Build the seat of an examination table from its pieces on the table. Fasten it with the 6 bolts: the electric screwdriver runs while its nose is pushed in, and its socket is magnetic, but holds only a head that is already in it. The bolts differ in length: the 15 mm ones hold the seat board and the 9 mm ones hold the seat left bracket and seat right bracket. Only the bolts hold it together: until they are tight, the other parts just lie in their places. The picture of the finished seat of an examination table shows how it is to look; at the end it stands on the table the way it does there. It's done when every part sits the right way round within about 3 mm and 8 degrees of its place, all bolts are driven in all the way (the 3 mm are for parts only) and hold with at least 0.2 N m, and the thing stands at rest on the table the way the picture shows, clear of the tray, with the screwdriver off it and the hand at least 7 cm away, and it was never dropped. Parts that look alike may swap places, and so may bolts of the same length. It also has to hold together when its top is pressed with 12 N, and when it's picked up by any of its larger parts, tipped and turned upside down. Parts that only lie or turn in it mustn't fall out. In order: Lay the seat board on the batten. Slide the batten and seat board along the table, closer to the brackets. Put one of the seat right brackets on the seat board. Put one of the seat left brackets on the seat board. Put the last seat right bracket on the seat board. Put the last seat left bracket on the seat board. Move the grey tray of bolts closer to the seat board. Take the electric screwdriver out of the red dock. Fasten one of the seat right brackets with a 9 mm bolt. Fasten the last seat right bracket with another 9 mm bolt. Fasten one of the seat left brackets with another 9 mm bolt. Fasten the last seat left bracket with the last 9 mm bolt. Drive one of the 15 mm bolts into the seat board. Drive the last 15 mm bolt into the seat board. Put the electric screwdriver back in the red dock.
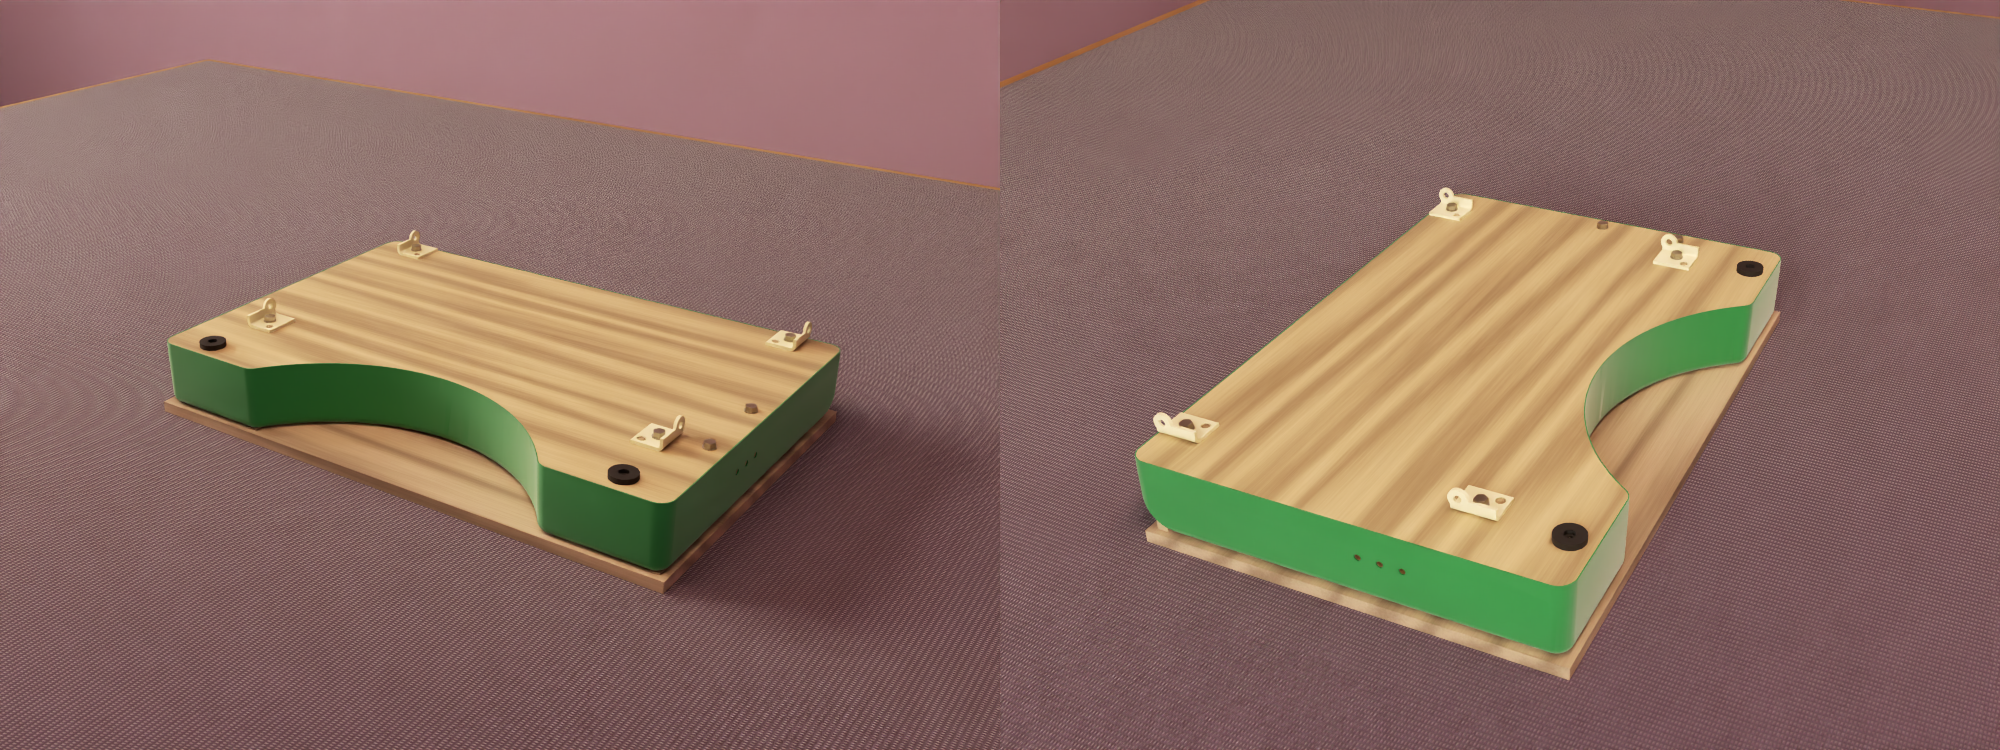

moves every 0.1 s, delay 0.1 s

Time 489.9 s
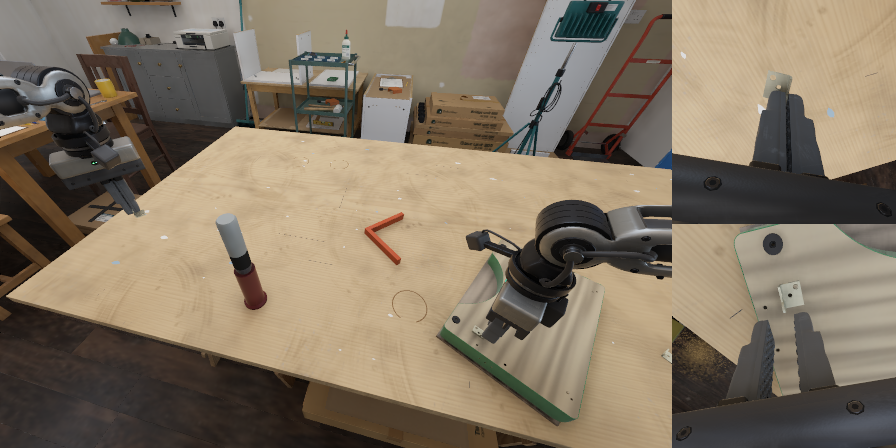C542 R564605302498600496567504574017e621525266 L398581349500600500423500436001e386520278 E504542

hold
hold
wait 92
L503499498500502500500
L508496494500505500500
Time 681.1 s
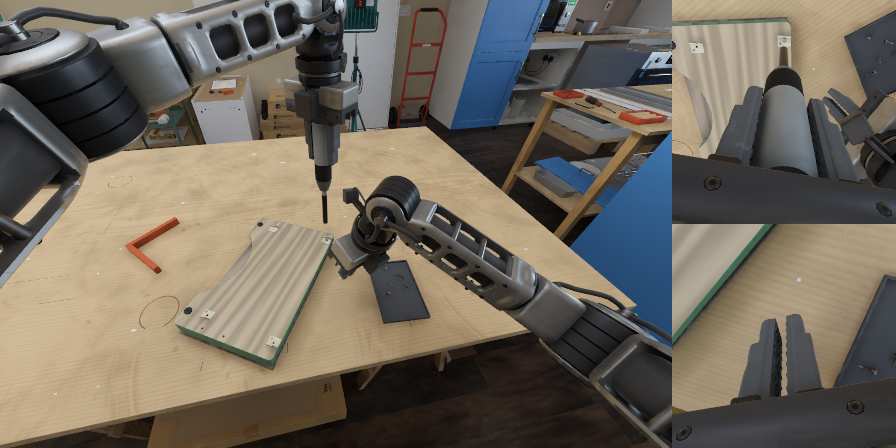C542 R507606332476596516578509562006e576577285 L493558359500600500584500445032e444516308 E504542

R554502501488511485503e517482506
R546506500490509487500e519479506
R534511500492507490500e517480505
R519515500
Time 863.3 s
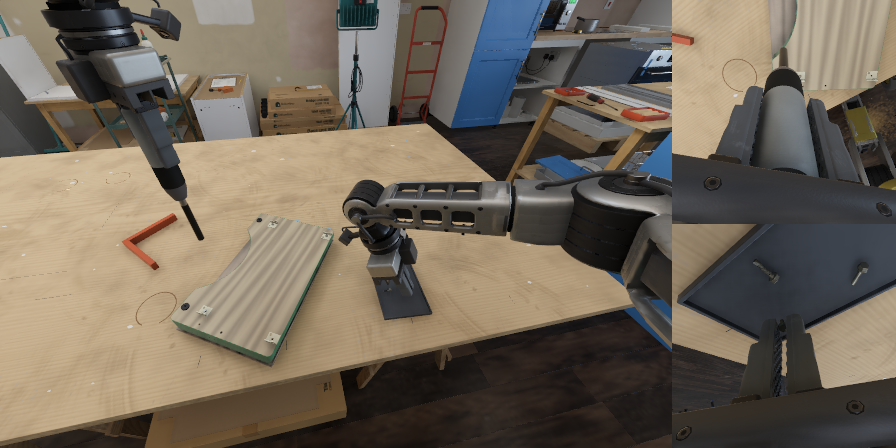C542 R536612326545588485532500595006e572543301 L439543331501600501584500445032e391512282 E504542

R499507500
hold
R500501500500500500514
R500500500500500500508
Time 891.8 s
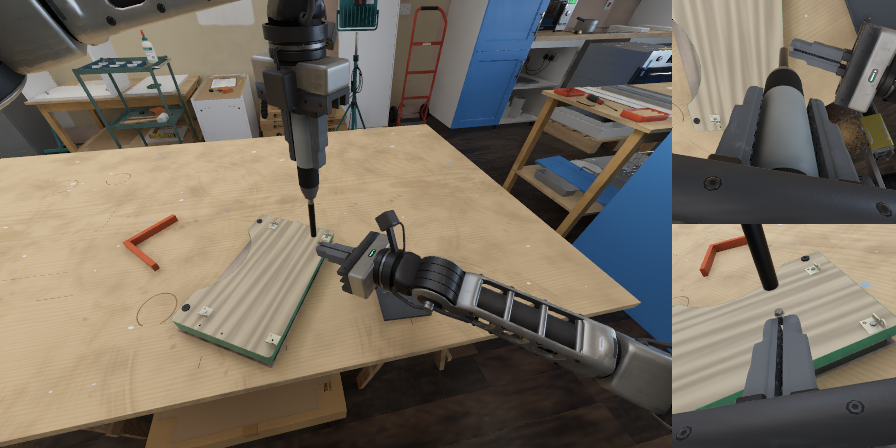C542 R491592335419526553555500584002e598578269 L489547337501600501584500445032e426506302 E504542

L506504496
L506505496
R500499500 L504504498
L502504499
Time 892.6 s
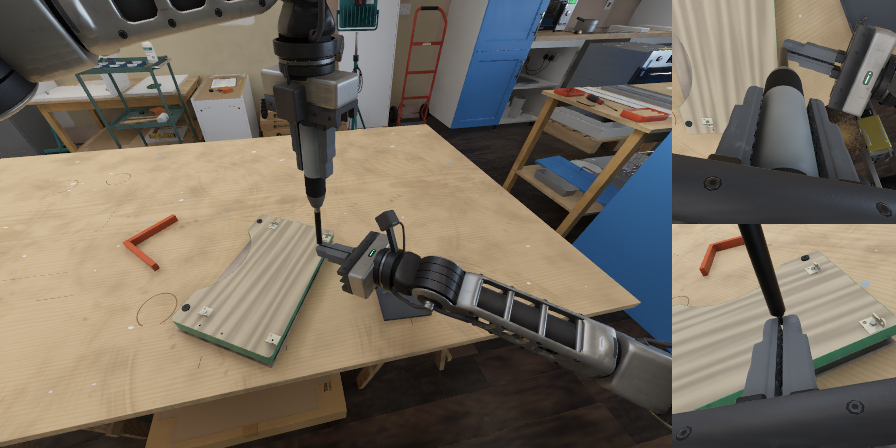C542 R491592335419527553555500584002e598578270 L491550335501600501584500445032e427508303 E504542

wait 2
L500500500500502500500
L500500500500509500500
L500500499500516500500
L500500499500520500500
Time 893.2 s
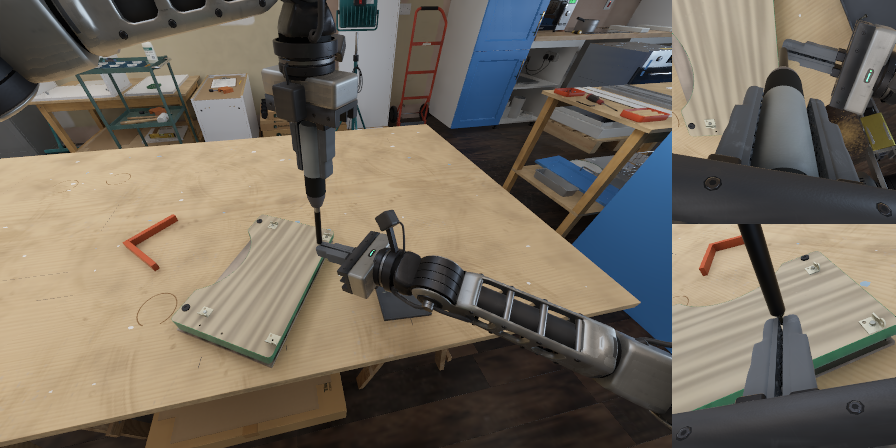C542 R491592335419527553555500584002e598578270 L491550335501600501580500441032e427508303 E504542

L500499499500520500500
L500500500500519500500
L501500499499519500500
L501499500499520500500
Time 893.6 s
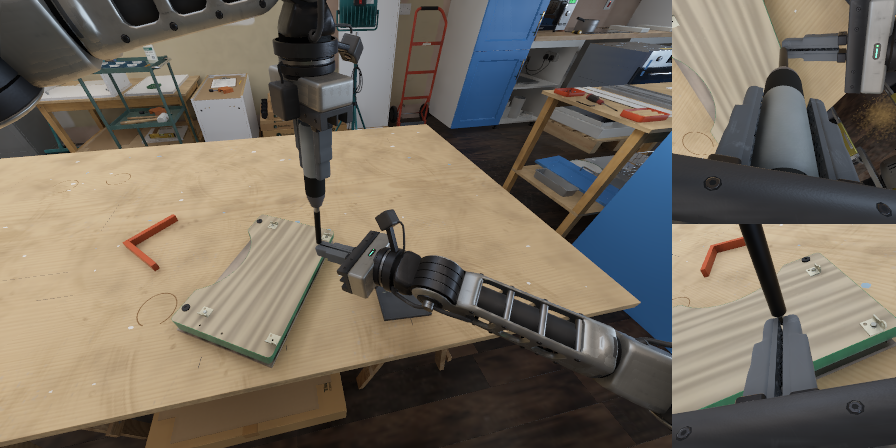C542 R491591335419526553555500584002e598578270 L491550335501600501560500420032e427509303 E504542

L500499499500520500500
L500499499500519500500
L500500499499519500500
L500500500499519500500
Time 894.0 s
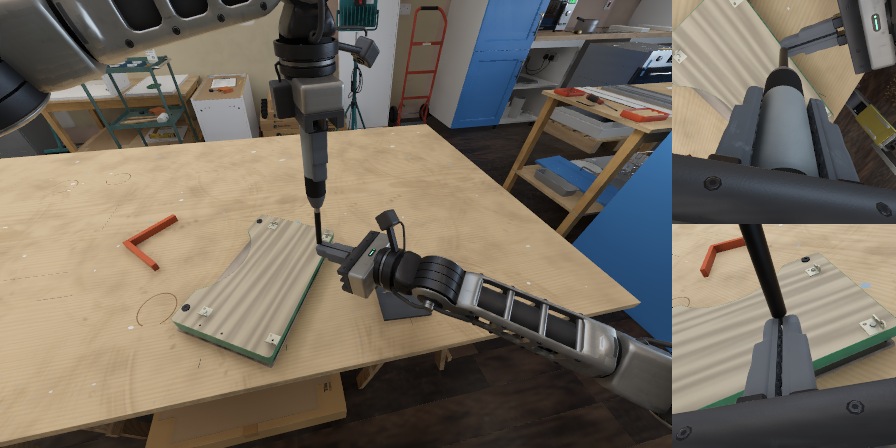C542 R491591335419526553555500584002e598578270 L491550335501600501534500406032e427510304 E504542

L500500499500519500500
L500500499500519500500
L500500499500520500500
L500500500499519500500
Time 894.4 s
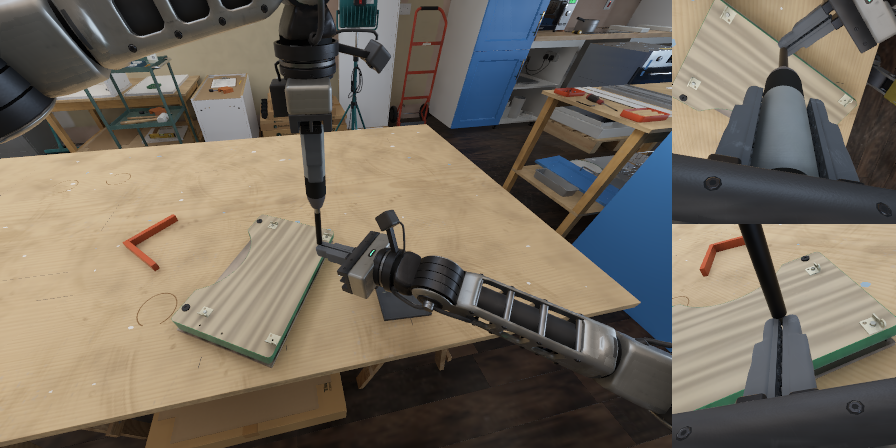C542 R491592335419526553555500584001e598578270 L491550335501600500502500400032e427512304 E504542

L500500499499519500500
L500500499500519501500
L500500499500520501500
L500500499499519500500
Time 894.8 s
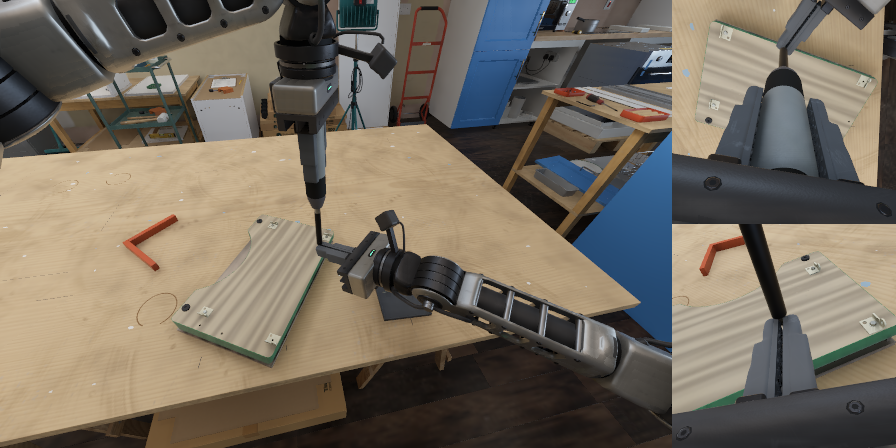C542 R491592335419527553555500584002e598578270 L491550335501600500476500403032e428512305 E504542

L499500500499516500500
L500500499499506500500
L500500499500497500500
L500500499500493501500
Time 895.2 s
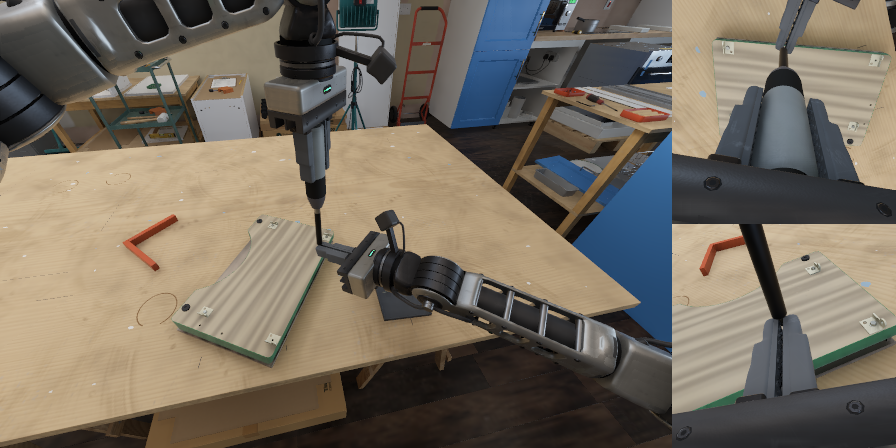C542 R491592335419527553555500584002e598578270 L491550335501600500457500410032e428513305 E504542

L500500500499494500500
L500500500499496500500
hold
hold
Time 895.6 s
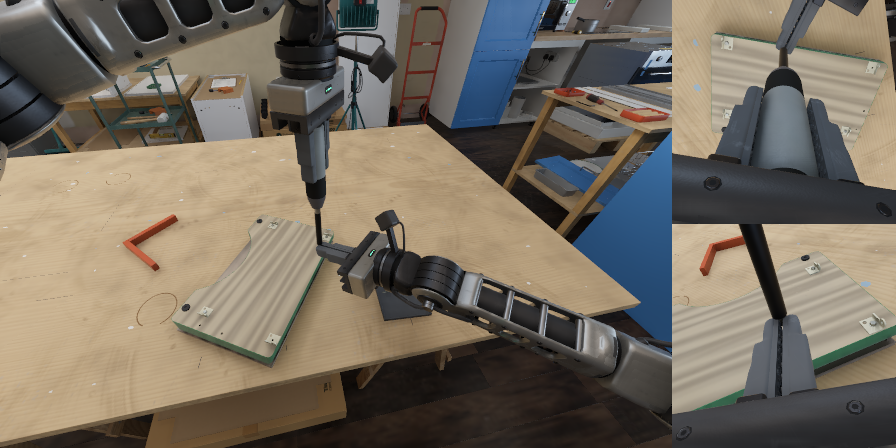C542 R491592335419527553555500584001e598578270 L491550335501600500464500407032e428513305 E504542

hold
Le502511503
hold
hold
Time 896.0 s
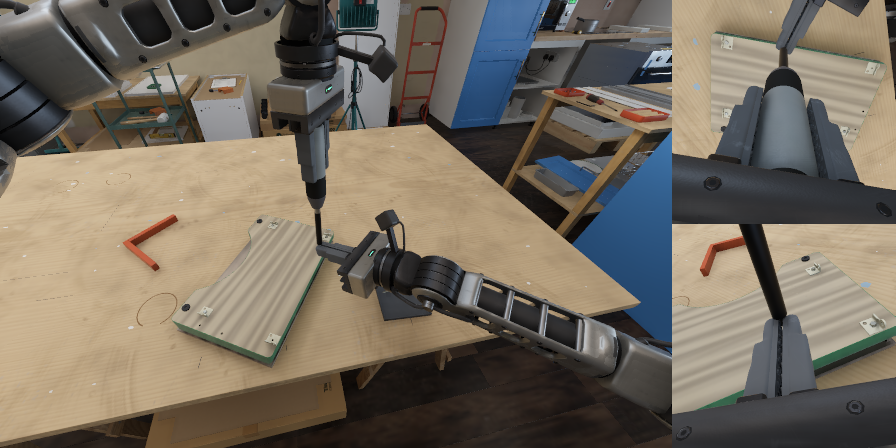C542 R491592335419527553555500584001e598578270 L491550335501600500464500407032e428515305 E504542

hold
hold
R500500500500500500515
R500500500500500500510 L500499499e500496499
L500498500
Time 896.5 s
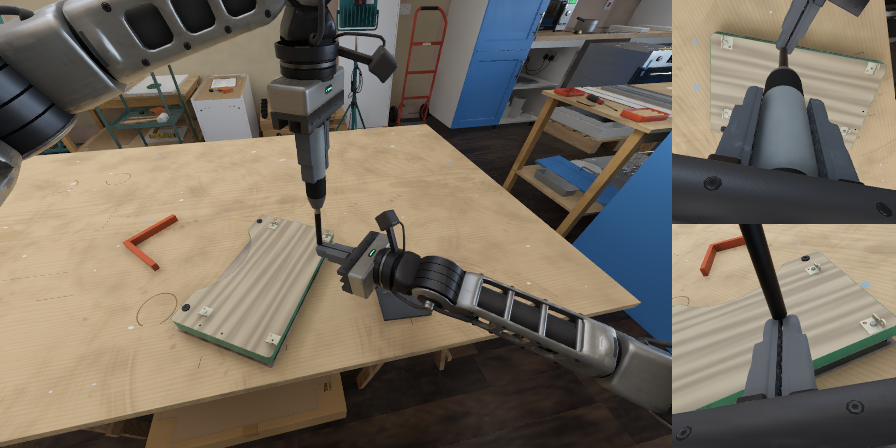C542 R491591335419526553555500584009e598578270 L491550335501600500464500407032e428516306 E504542

hold
hold
hold
L500495499e499493499
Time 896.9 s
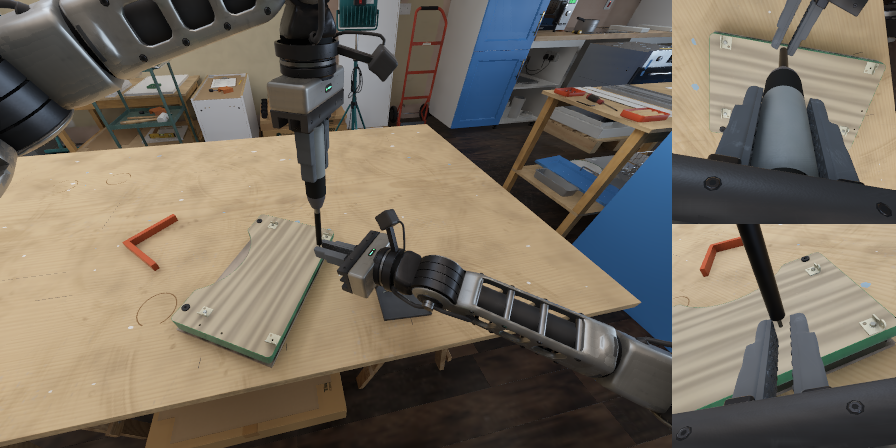C542 R491591335419526553555500584011e598578270 L491550335501600499464500407032e428515305 E504542

Re499501498 L499489500e500485496
L499485500e501482495
L500485500
L501488500e502489497
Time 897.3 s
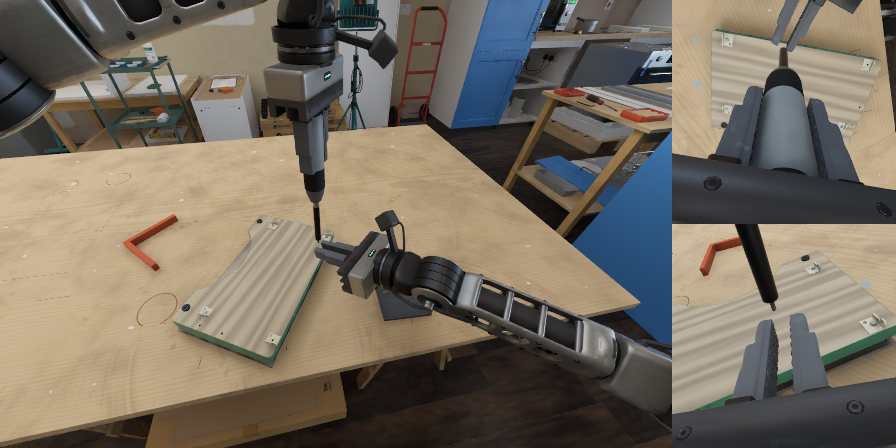C542 R491592335419527553555500584011e597579269 L491546335501600499464500407032e428510304 E504542

L500494500
hold
hold
hold
hold
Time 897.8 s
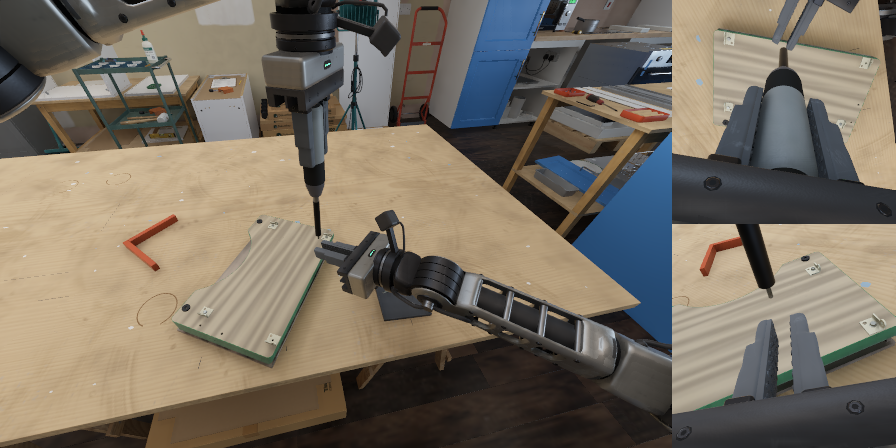C542 R491592335419526553555500584011e597579269 L491544335501600499464500407032e429508303 E504542

hold
hold
hold
hold
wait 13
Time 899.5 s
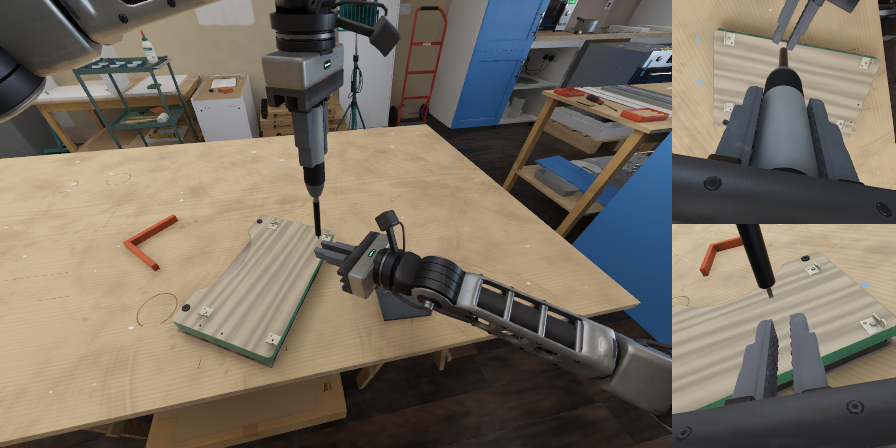C542 R491592335419526553555500584011e597579269 L491544335501600499464500407032e429508303 E504542

hold
hold
hold
hold
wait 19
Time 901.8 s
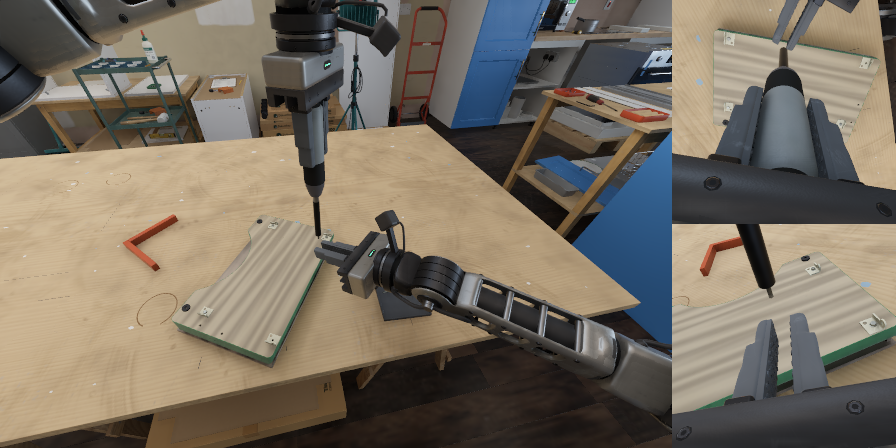C542 R491592335419526553555500584011e597579269 L491544335501600499464500407032e429508303 E504542

L498500497500497500500
L495503491500490500500
L490506484500482500500
L485509477500474501500
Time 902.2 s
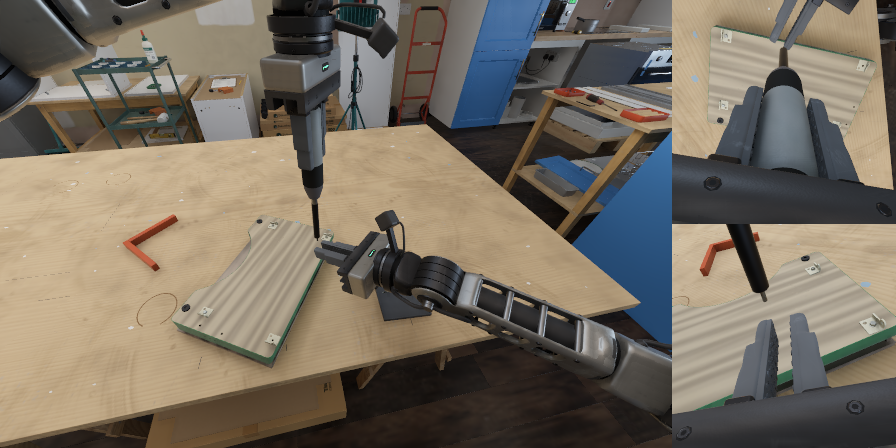C542 R491592335419526553555500584011e597579269 L490545333501600499471500404032e427508303 E504542

L483512471500468501500
L482513468500466500500
L481513467500465500500
L481512468499464500500e474498486
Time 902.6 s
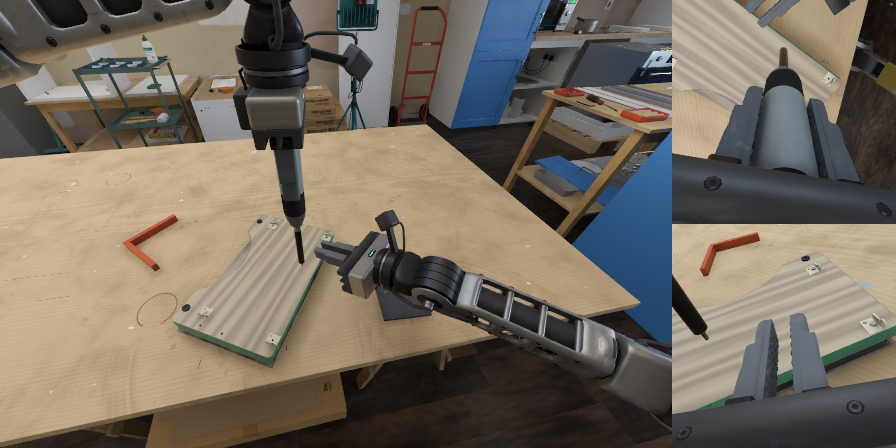C542 R491592335419526553555500584011e597579269 L484550321501600500514500401032e416509299 E504542

R502501498500500499503 L482512469499464500500
R507502493498500497500 L481512469500465500500
R501505494495500493493 L482513471500467500500
R482510502490500486500 L485516475499471500500
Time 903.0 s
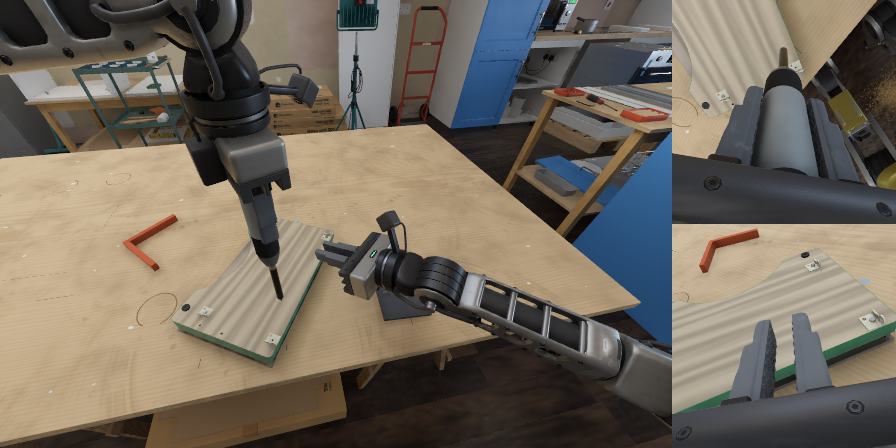C542 R492592334420529552555500584014e599578269 L476556308501600501562500422032e405508293 E504542

R467514509487500481495 L490518482499479500500
R464516511487500480500 L495517491500489501500
R472516508489500484500 L499512497
R483514504493500490500 L500505500
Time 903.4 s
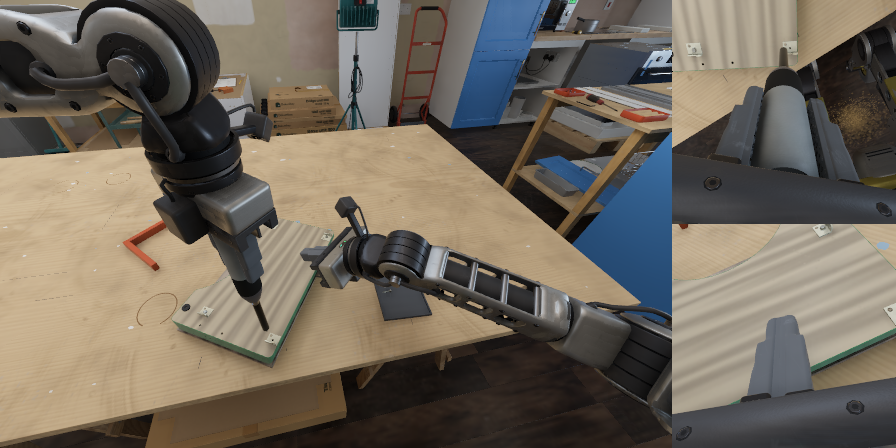C542 R482598336430555545554500584000e585575282 L471564300501600501584500445032e400510290 E504542

R492512502497500495500
R497511500 L500499500
R500510499e500501499
R500509500
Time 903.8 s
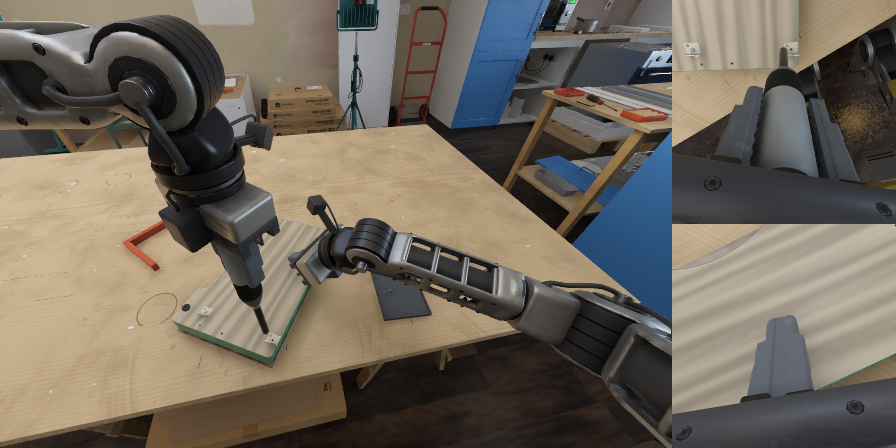C542 R476603337436565542554500584000e577574286 L471565300500600501584500445032e400511290 E504542

R500508501
R500508499
R500506499
hold
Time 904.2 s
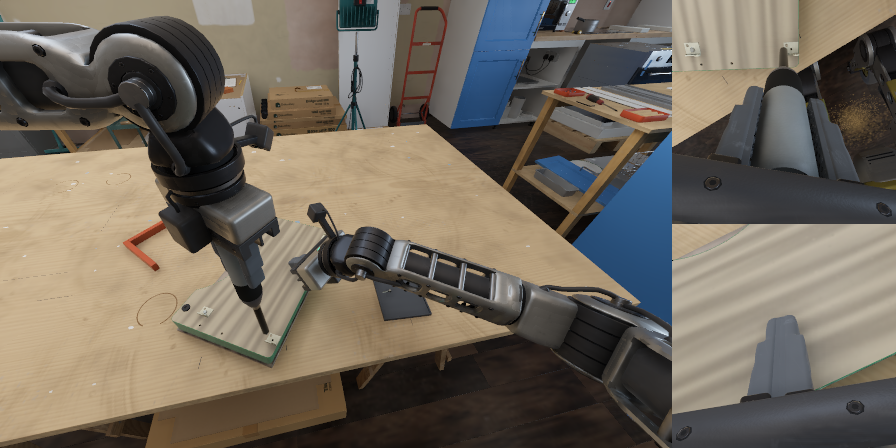C542 R476606337436564542554500584000e578575285 L471565300500600501584500445032e400511290 E504542

hold
hold
R501505500
hold
hold
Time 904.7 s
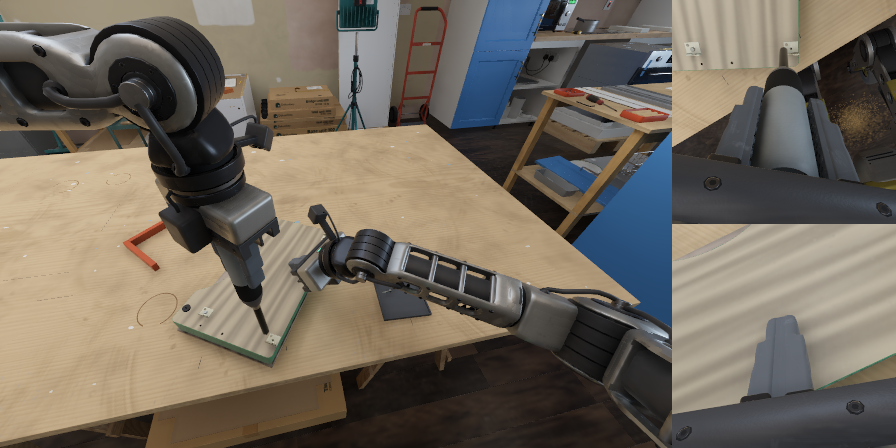C542 R476607337435564542554500584000e578576285 L471565300500600501584500445032e400511290 E504542

hold
hold
hold
hold
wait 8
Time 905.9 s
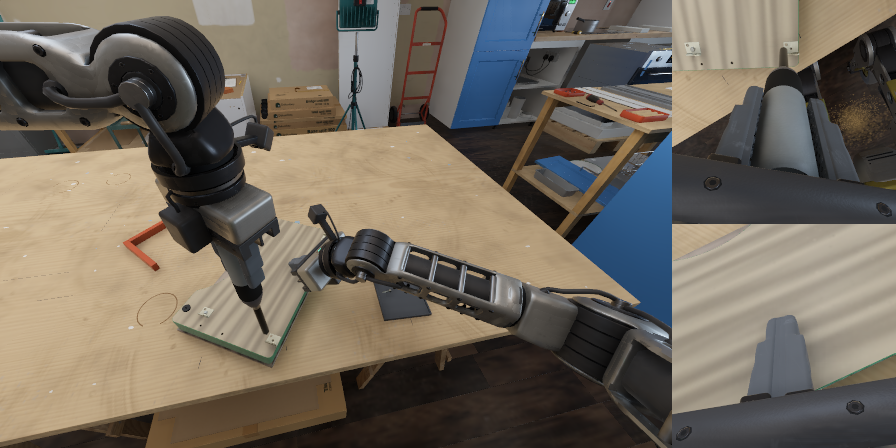C542 R476607337435564542554500584000e578576285 L471565300500600501584500445032e400511290 E504542

hold
L501499500
L503501498
L505502496
L505503496
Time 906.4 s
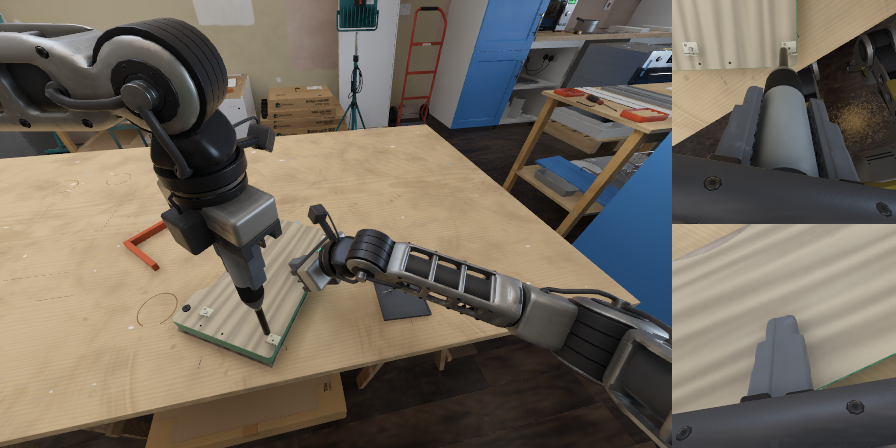C542 R476607337435564542554500584000e578576285 L472566299500600501584500445032e400511290 E504542

L504504498e503498502
L502504499
L501503500
L501502500
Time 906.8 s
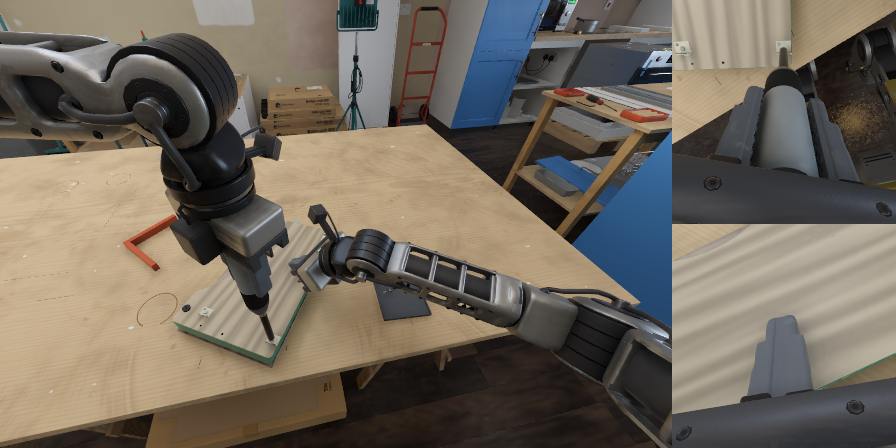C542 R476607337435564542554500584000e578576285 L473568298500600501584500445032e401511291 E504542

L500502500
hold
hold
hold
hold
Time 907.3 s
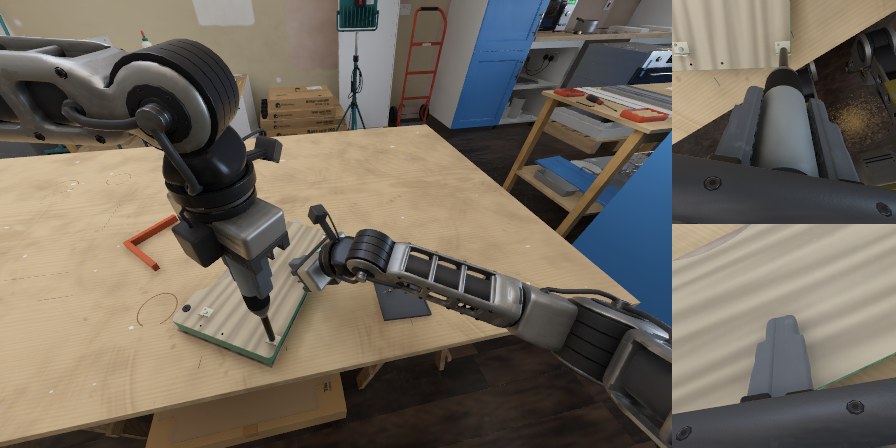C542 R476607337435564542554500584000e578576285 L474568298500600501584500445032e402511292 E504542

hold
L500501501
L500500502
hold
L499500501
L499500499
